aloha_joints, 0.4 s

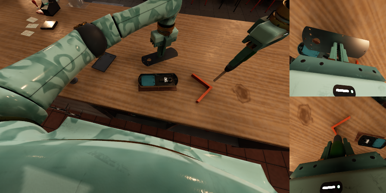R joints 135 49 -117 106 140 -99 42, 499 -253 226, 0 1 -100, -63 78 0, 35. L joints 88 5 -70 62 111 -123 -48, 597 25 110, 0 0 -100, 59 -80 0, 7. Torso joints 234. Base. Camera 171 13 485, 40 9 -91, 23 -97 0
[1.539, 0.080, -1.224, 1.086, 1.940, -2.146, -0.832, 0.07, 2.352, 0.855, -2.042, 1.851, 2.439, -1.735, 0.739, 0.32, 0.234, 0.000, 0.000, 0.000]

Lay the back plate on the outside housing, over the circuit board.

[1.567, 0.107, -1.293, 1.137, 1.983, -2.107, -0.380, 0.00, 2.354, 0.855, -2.042, 1.851, 2.441, -1.736, 0.740, 0.23, 0.234, 0.000, 0.000, 0.000]
